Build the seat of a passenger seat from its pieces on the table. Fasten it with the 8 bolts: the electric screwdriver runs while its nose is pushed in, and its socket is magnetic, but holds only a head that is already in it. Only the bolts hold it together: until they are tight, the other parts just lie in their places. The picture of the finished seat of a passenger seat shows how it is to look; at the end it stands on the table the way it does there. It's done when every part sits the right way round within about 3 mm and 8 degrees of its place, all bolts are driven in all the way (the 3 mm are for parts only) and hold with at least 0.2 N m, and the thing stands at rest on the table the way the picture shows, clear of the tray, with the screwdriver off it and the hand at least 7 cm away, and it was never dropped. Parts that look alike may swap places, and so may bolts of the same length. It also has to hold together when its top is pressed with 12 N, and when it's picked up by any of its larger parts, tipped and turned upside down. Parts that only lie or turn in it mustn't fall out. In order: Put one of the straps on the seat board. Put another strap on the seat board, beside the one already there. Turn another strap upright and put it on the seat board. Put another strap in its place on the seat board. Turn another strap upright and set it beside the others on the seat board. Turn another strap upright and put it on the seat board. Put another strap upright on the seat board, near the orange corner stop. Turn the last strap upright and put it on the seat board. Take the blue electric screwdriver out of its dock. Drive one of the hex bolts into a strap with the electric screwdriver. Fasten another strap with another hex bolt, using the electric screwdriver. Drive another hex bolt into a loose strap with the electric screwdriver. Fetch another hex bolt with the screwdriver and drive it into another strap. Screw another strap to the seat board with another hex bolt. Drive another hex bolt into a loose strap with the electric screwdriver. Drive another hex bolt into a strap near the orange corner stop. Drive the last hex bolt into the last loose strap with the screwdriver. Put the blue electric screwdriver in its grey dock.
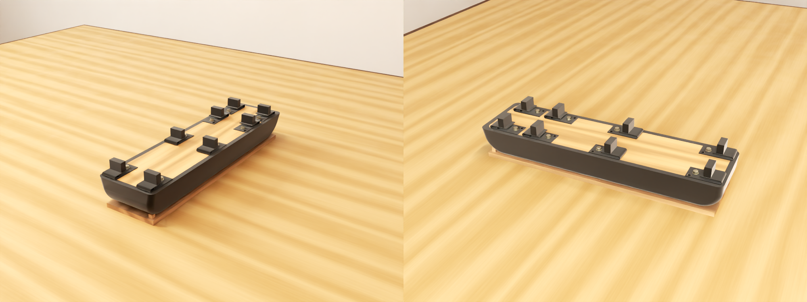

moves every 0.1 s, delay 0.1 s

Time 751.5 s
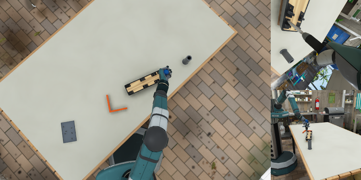C584 R561792316580529552440531574000t536562603i519535571m505535570e521692221

hold
hold
R500502499
hold
hold
hold
hold
hold
Ri501510486
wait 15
Ri502510486
hold
hold
hold
hold
hold
hold
Rm501510484
hold
hold
hold
hold
hold
hold
R500500500
R500498500
R500497500
R500496499
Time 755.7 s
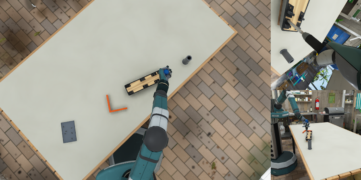C584 R561792316580529552440531574000t536562603i520535571m506536570e521691221

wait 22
Ri501510486
hold
hold
hold
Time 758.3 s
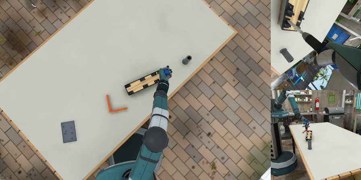C584 R561791315580528552441531574000t536562603i519535571m505536570e521691221

hold
Rm500509483
hold
hold
hold
hold
hold
hold
Rm501509483
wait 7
R500500501
R499501501
R499502500
R499502500i502510486
R499502500
